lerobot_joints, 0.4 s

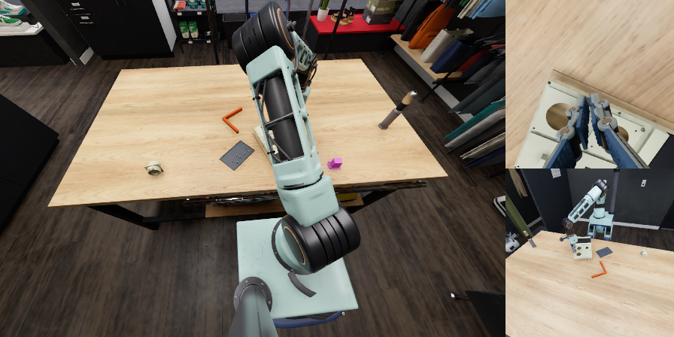R joints -19 54 -47 88 44 58 169, 577 -106 829, 0 0 -100, -50 -87 0, 5. Torso joints 311. Base. Camera -14 129 1430, 50 -5 -87, -9 -100 0
{"j1.pos": -18.9, "j2.pos": 54.2, "j3.pos": -46.7, "j4.pos": 88.1, "j5.pos": 44.5, "j6.pos": 57.5, "j7.pos": 169.4, "grip.pos": 4, "t1.pos": 310.5, "forward.pos": 0.0, "left.pos": 0.0, "turn_left.pos": 0.0}

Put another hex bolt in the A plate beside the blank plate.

{"j1.pos": -18.9, "j2.pos": 54.2, "j3.pos": -46.7, "j4.pos": 88.1, "j5.pos": 44.5, "j6.pos": 57.5, "j7.pos": 169.4, "grip.pos": 15, "t1.pos": 310.5, "forward.pos": 0.0, "left.pos": 0.2, "turn_left.pos": 0.0}
